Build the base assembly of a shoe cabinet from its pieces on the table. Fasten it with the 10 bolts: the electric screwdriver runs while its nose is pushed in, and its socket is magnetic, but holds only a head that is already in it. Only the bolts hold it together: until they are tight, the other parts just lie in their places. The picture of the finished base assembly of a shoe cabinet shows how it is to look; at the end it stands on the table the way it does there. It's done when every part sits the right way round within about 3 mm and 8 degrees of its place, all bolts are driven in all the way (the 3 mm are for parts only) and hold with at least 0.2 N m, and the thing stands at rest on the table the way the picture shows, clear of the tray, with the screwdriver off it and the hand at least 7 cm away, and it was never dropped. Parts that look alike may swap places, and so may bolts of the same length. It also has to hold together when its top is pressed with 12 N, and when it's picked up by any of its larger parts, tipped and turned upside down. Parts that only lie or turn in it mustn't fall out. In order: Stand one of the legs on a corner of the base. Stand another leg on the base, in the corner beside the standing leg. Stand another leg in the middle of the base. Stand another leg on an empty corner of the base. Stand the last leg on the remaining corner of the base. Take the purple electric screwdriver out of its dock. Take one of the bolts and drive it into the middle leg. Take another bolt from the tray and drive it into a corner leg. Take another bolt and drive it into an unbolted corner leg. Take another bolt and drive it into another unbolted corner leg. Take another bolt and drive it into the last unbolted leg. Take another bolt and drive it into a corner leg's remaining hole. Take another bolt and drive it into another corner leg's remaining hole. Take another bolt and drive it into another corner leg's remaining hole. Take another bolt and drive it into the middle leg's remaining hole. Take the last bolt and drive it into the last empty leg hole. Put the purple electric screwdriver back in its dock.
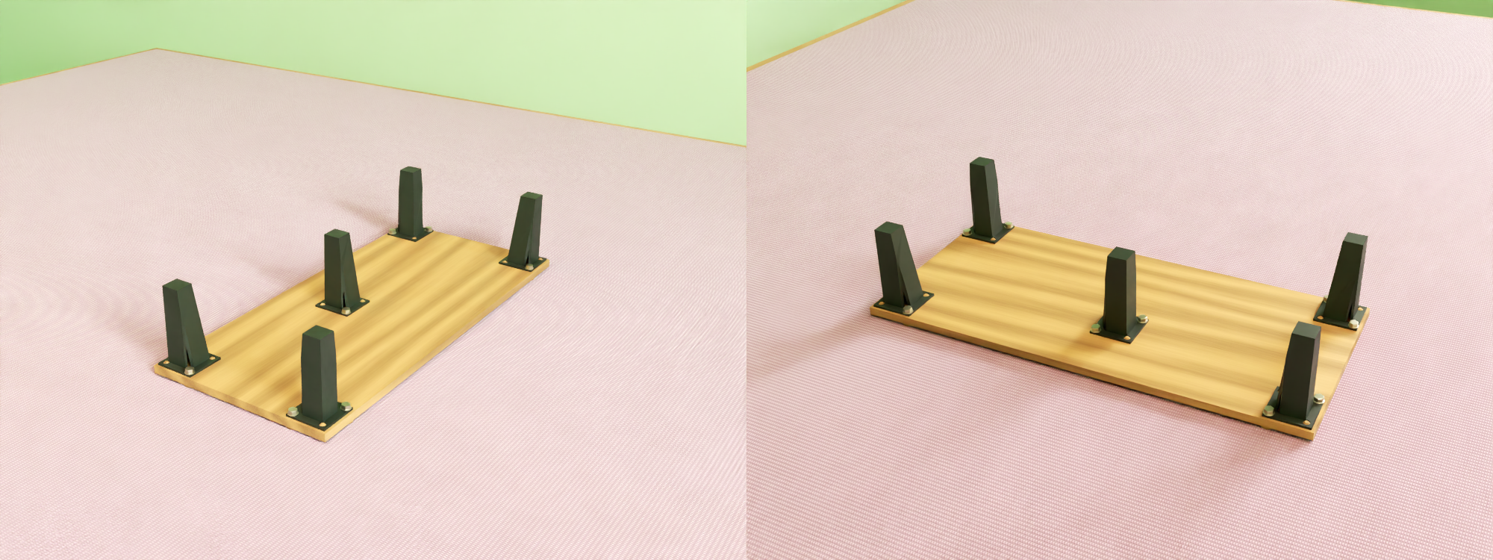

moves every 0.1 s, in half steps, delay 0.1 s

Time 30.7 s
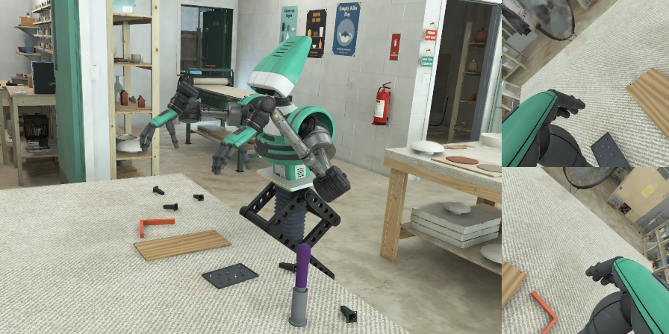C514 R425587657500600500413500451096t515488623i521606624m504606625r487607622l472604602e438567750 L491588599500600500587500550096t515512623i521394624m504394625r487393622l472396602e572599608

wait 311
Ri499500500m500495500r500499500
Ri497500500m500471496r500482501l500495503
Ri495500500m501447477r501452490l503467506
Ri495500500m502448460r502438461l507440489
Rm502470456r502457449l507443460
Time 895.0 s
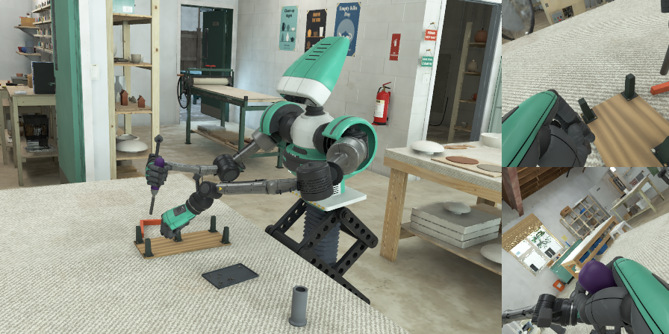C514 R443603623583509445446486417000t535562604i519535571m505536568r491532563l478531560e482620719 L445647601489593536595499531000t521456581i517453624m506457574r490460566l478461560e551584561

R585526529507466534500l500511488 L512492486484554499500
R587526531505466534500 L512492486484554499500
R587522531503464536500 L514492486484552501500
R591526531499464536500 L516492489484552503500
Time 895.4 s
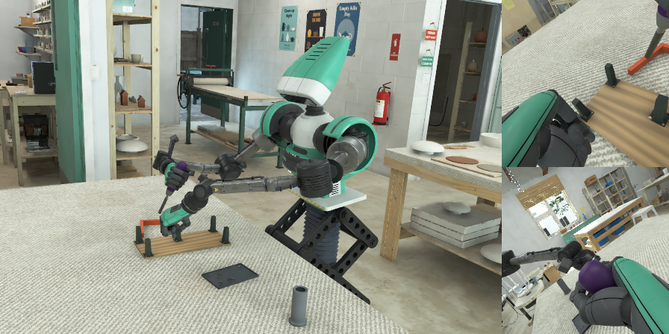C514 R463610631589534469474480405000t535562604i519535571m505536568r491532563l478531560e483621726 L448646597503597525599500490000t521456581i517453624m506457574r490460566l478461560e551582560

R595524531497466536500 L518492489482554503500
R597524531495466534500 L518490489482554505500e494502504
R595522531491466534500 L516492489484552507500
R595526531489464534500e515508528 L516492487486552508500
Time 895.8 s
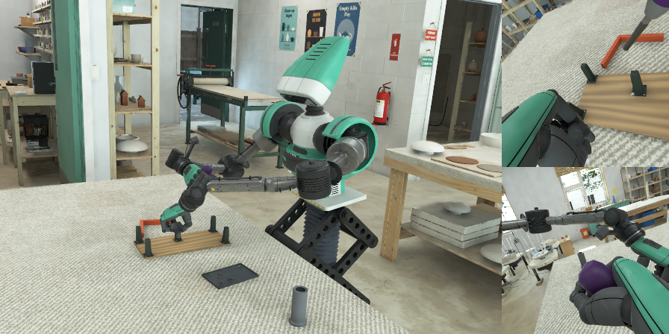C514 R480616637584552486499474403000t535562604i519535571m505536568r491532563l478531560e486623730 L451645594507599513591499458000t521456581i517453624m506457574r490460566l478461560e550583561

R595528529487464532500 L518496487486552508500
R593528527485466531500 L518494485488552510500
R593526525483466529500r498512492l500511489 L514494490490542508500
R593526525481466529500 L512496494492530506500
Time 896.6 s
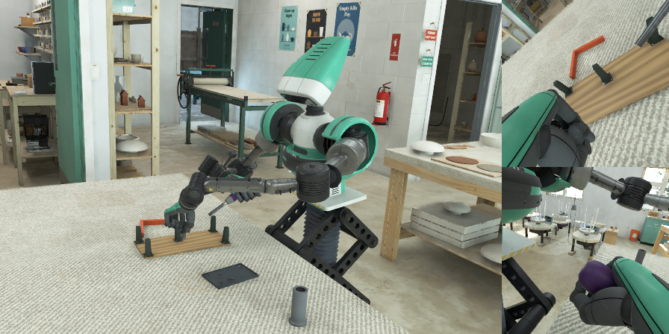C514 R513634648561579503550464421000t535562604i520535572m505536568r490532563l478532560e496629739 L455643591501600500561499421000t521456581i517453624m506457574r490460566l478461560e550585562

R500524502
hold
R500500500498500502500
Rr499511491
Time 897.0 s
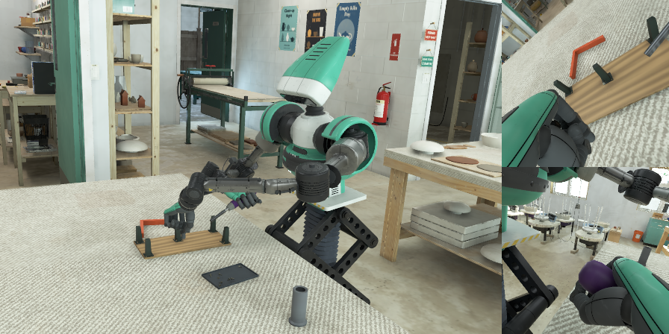C514 R513638648560580503552464422000t535562604i520535572m505536568r490532563l478532560e497629739 L455643591501600500561499421000t521456581i517453624m506457574r490460566l478461560e550585562

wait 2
Rl499510488
hold
B500502500
B498508500
Rr499512492 B495518500
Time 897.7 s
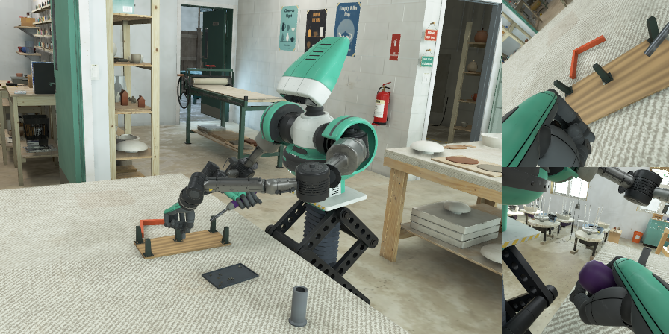C514 R514638647560580503552464422000t535562604i520535571m505536568r491532563l478531560e498629738 L455643590501600499561499421000t521456581i517453624m506457574r490460566l478461560e551585561

B493529500
B491538499
B489545499
B488550499
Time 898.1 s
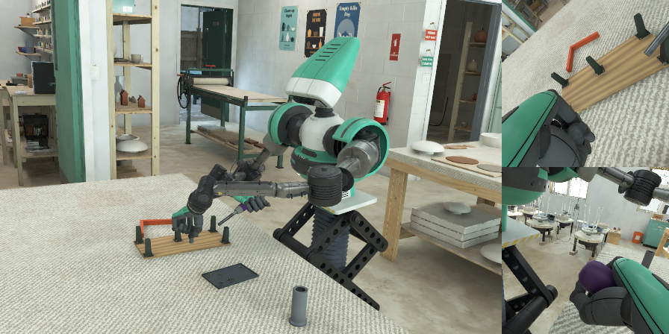C514 R524638636560580503551464422000t535562604i520535571m505536568r491532563l478531560e508629727 L466643579501600500561499421000t521456581i517453624m506457574r490460566l478461560e561585550

B488552500
B488552500
B488550499
B489546499
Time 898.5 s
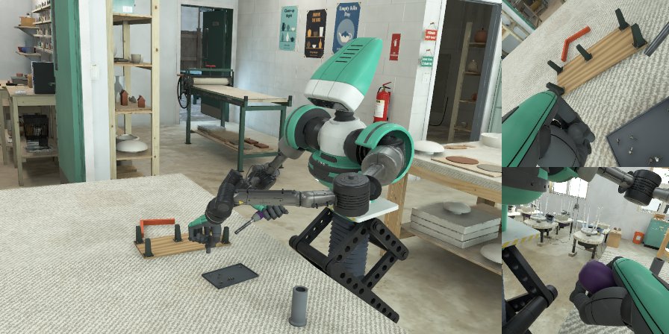C514 R537638621560580503552464422000t535562604i520535571m505536568r491532563l478531560e519629715 L479643564501600500561499421000t521456581i517453624m506457574r490460566l478461560e572585537

Rl500511489 B491539500
B493530500
B495520500
R496498504498500500500
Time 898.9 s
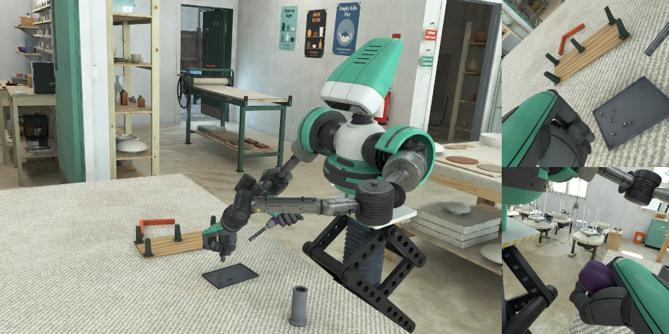C514 R548638609560580503552464422000t535562604i520535571m505536568r491532563l478531560e532629701 L490643552500600500561500421000t521456581i517453624m506457574r490460566l478461560e584585523

hold
hold
hold
hold
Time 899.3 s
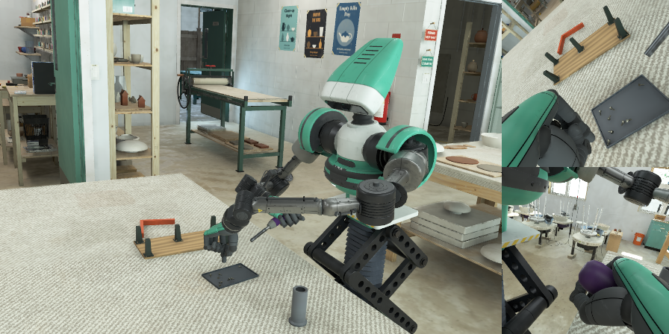C514 R548638609560580502551463422000t535562604i520535571m505536568r491532563l478531560e532629701 L489643553501600500561499421000t521456581i517453624m506457574r490460566l478461560e584585523

Ri503510483
hold
hold
hold
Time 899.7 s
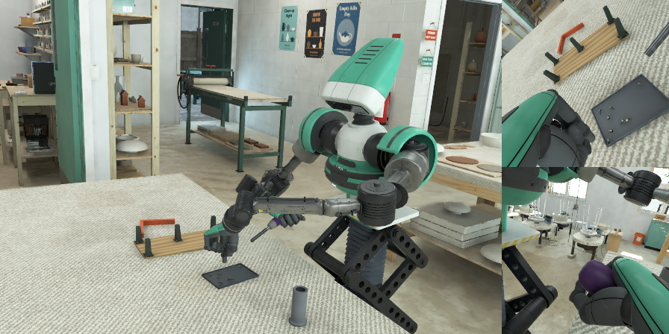C514 R548637609560580502551464422000t536562603i520535571m505536568r491532563l478531560e532629701 L490643552501600500561499421000t521456581i517453624m506457574r490460566l478461560e585585523

Ri502510483
Rr499511491
hold
hold
hold
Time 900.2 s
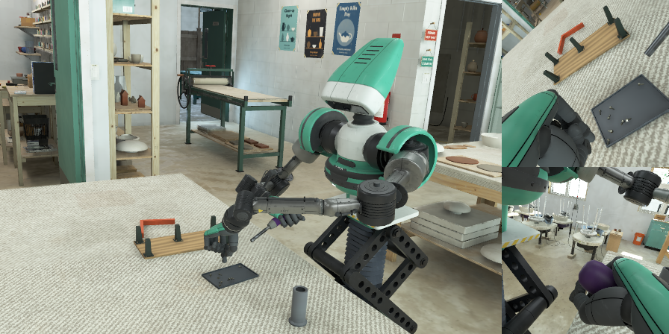C514 R548637609560580502551463422000t536562603i520535571m505536568r491532563l478531560e532629701 L490643552501600500561499421000t521456581i517453624m506457574r490460566l478461560e584585523

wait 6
Ri501510483l499510488
hold
hold
R500502500
R500510500
R502526500
R502546498i502510483
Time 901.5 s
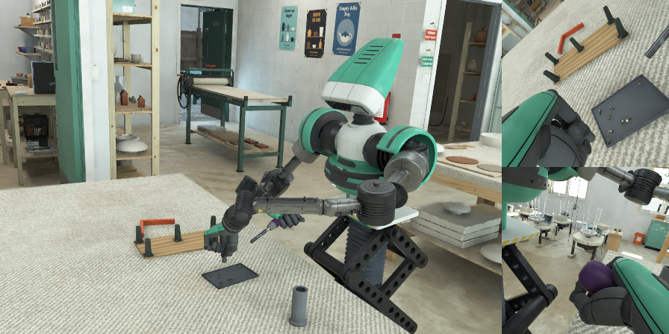C514 R548640609560580502551464422000t535562603i519535571m505536568r491532563l478531560e533630701 L490643552501600500561499421000t521456581i517453624m506457574r490460566l478461560e584585523

R500562496
R500568496l500511488
R498562498r499512492
R500544500
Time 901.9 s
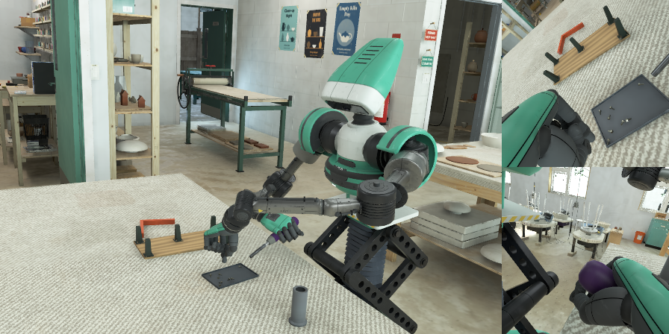C514 R548654608561580503551463422000t535562603i520535571m505536568r491532563l478531560e536632701 L490643552501600500561499421000t521456581i517453624m506457574r490460566l478461560e584585523

R500526500
hold
hold
hold
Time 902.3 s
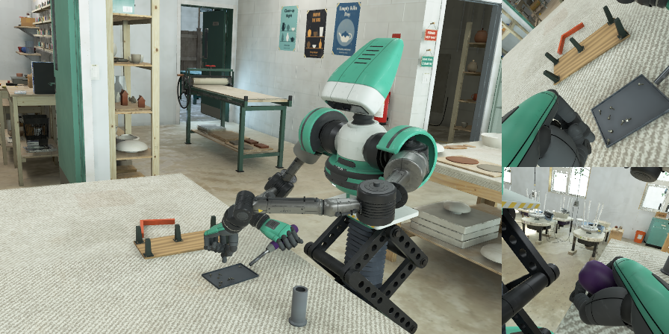C514 R548657608560580502551463422000t535562603i520535571m505536568r491532563l478531560e537632700 L490643552501600500561499421000t521456581i517453624m506457574r490460566l478461560e584585523

hold
hold
Rr498512492
Rl500511489
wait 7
Rr499511491
hold
hold
hold
Rl499510488
hold
hold
hold
hold
Rm500509487
hold
Ri503510483
Rr499512492
Rm501509488
Ri502510483
Rl500511489
hold
hold
hold
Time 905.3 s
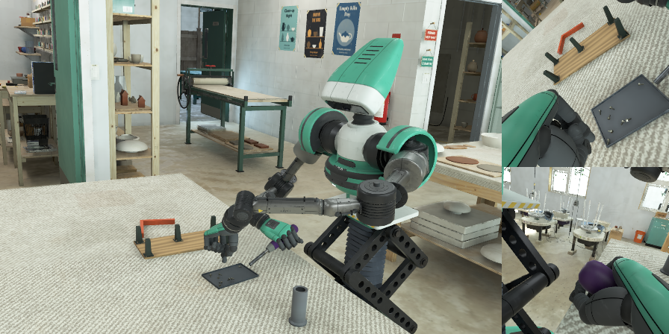C514 R548657608560580502551464422000t535562603i519535571m506536568r491532563l478531560e537632700 L490643552501600500561499421000t521456581i517453624m506457574r490460566l478461560e584585523

hold
hold
hold
hold
hold
hold
hold
hold
hold
hold
hold
Ri501510483
hold
hold
hold
Ri502510483m501509489
hold
hold
hold
hold
hold
hold
hold
hold
hold
hold
hold
hold
hold
Rr499511491
hold
hold
hold
hold
hold
hold
Rm500509488
hold
hold
hold
hold
hold
Rm501509488
hold
hold
hold
Rr498512492l499510488
hold
hold
Ri503510483
hold
hold
Ri502510483r499512492
hold
hold
hold
hold
hold
Rl500511489
hold
hold
hold
Rr499511491
hold
hold
hold
hold
hold
hold
hold
Ri501510483
hold
hold
hold
hold
Rr499512492
Ri502510483
hold
Rl500510488
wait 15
Rr499511491
hold
hold
hold
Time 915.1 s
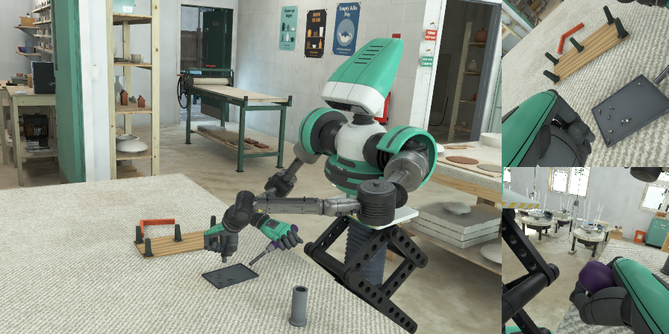C514 R548657608560580502551464422000t535562603i519535571m505536568r490532563l478531560e537632700 L490643552501600500561499421000t521456581i517453624m506457574r490460566l478461560e584585523

hold
hold
Ri503510484
hold
Rl500511489
hold
hold
hold
Ri502510483r498512492
hold
hold
hold
hold
hold
hold
Rl499510489
Ri501510484
hold
Rr499512491
hold
hold
hold
hold
hold
hold
Ri502510483l500510488
hold
hold
hold
hold
Rr499512492
hold
hold
hold
hold
Rl500511489
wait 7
Ri503510484
L498504506
L496512514
Rr499511491 L493528530
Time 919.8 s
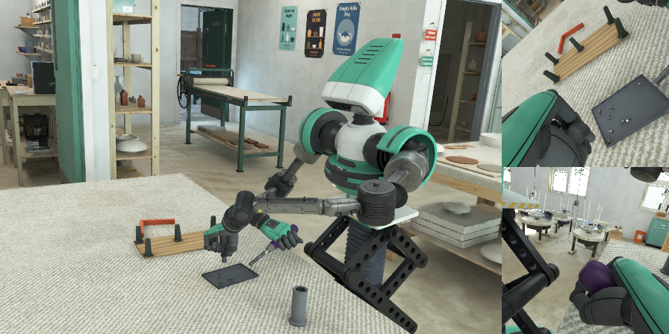C514 R548657608560580502551464422000t536562603i520535572m506536568r491533563l478532560e537632700 L489644553501600500561499421000t521456581i517453624m506457574r490460566l478461560e584586524

L487540544
L484550553
Ri502510483 L480554557
L482550547
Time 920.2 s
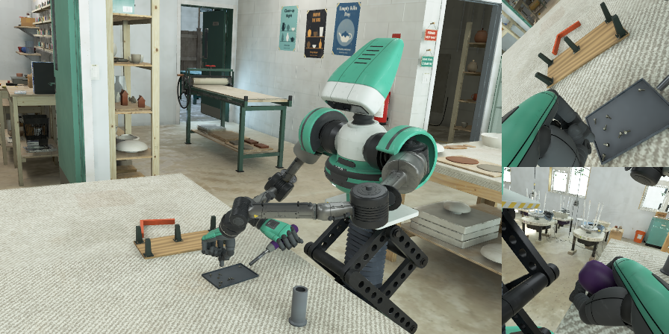C514 R548657608560580502551464422000t536562603i520535571m506536568r491532563l478531560e537632700 L487651561501600500561499421000t521456581i517453624m506457574r490460566l478461560e581589527

L487542532
L495530516
L502522510
L502512508
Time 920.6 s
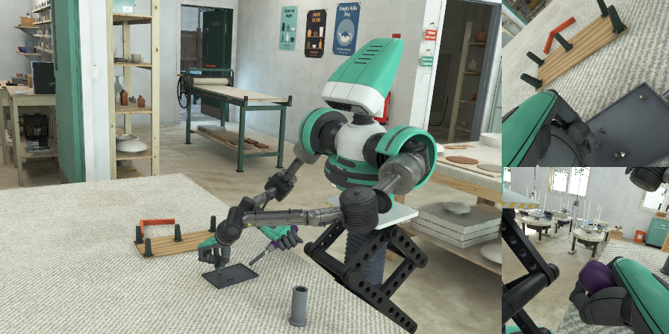C514 R548657608560580502551464422000t536562603i520535571m505536568r491532563l478531560e537632700 L484661568501600500561499421000t521456581i517453624m506457574r490460566l478461560e577594532

L500508510e496496500
L500504512
Ri501510484l499510488 L502500514
L504498512
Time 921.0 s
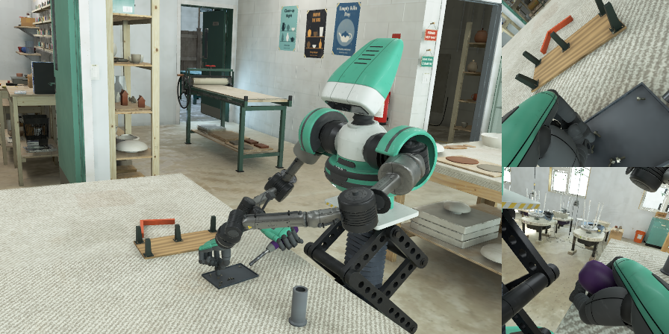C514 R548657608560580502551464422000t536562603i520535571m506536568r491532563l478531560e537632701 L485663571501600500561499421000t521456581i517453624m506457574r490460566l478461560e576594532

L504498512
L508500512
L510500510
L512500508
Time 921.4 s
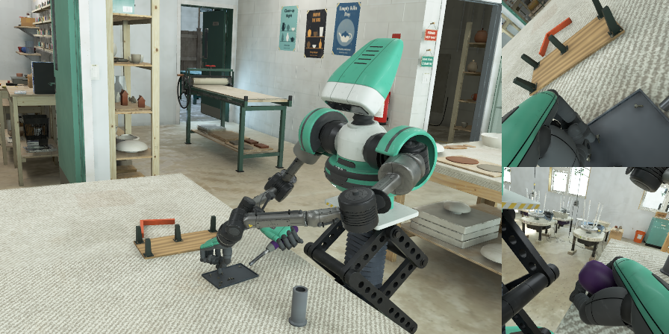C514 R548657608560580502551464422000t535562603i519535571m505536568r491532563l478531560e537632701 L486663573501600500561499421000t521456581i517453624m506457574r490460566l478461560e577594532

L514500506
L512500502
Rm500509488 L510498500
L506498500
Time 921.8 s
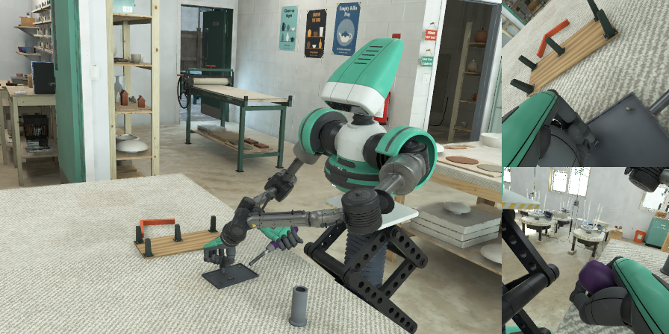C514 R548657608560580502551463422000t535562603i519535571m505536568r491532563l478531560e537632701 L488663574500600500561499421000t521456581i517453624m506457574r490460566l478461560e578594530

Ri502510483r498512492l500511489 L504498500
L504498498
hold
L500490500
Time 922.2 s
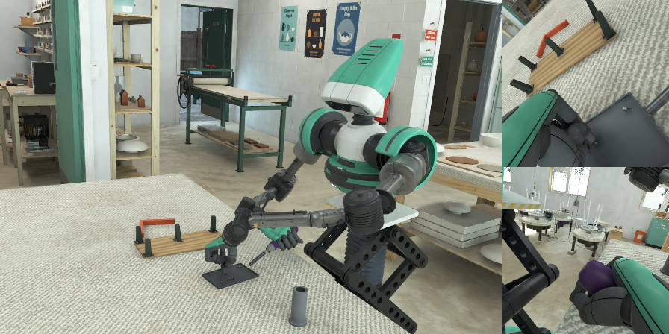C514 R548657608560580502551463422000t535562603i519535571m505536568r490532563l478531560e537632701 L489662574501600500561499421000t521456581i517453624m506457574r490460566l478461560e579594529

Rm501509488 L500480500
Rr499512492 L501466484
L507458462
L508452446
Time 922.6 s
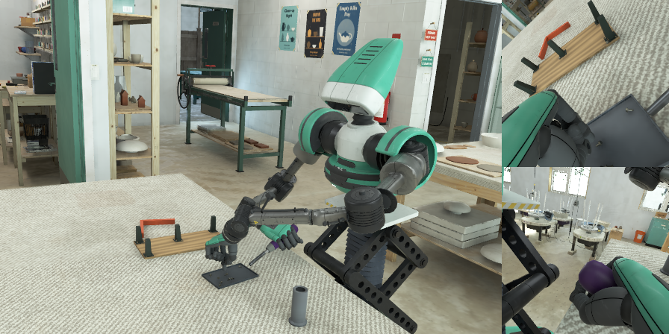C514 R548657608560580502551463422000t535562603i519535571m505536568r490532563l478531560e537632701 L489659572501600500561499421000t521456581i517453624m506457574r490460566l478461560e580592528

L506450438
L504450436
L504452434e514474486
L504462444
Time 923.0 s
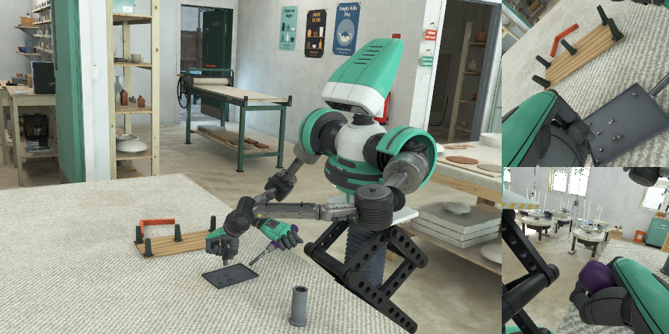C514 R548657608560580502551463422000t535562603i520535571m505536568r491533563l478531560e537632701 L490649560500600500561500421000t521456581i517453624m506457574r490460566l478461560e584588524

L505474462
L503488480
hold
Rr499511491
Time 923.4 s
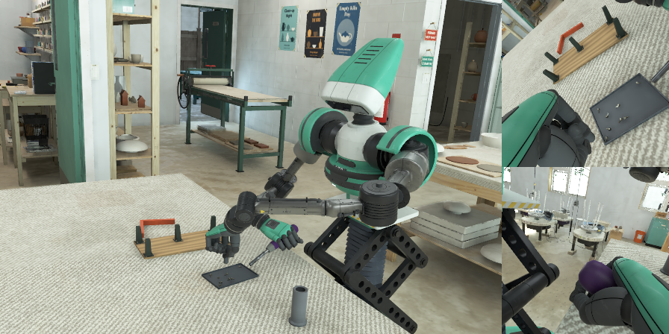C514 R548657608560580502551464422000t535562603i520535571m505536568r491533563l478531560e537632700 L491643551501600500561499421000t521456581i517453624m506457574r490460566l478461560e586585522

Rl500510488
Ri503510484
hold
hold
hold
hold
hold
Ri502510483
hold
hold
Rr499512492
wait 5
Ri501510484
hold
hold
hold
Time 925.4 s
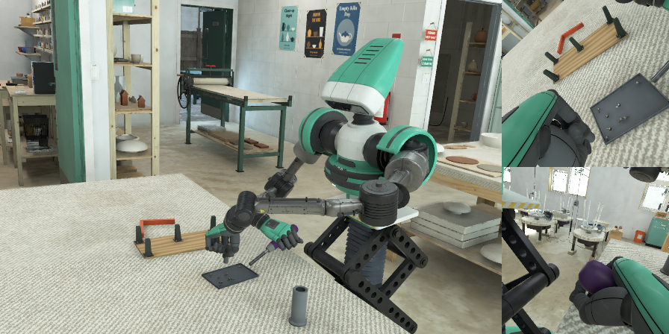C514 R548657608560580502551464422000t535562603i520535571m505536568r491532563l478531560e537632700 L491643551501600500561499421000t521456581i517453624m506457574r490460566l478461560e586585522

hold
hold
Rl500511489
hold
hold
Ri502510483
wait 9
Rl499510488
hold
Rr498511491
hold
hold
hold
hold
hold
Rr499512491
hold
hold
hold
Rr499512492
Ri503510484l500511489
hold
hold
hold
hold
hold
Ri502510483
hold
hold
hold
hold
hold
hold
hold
Ri501510483
hold
R498496498
R490490492502502498500r499511491
R479480483504502490500
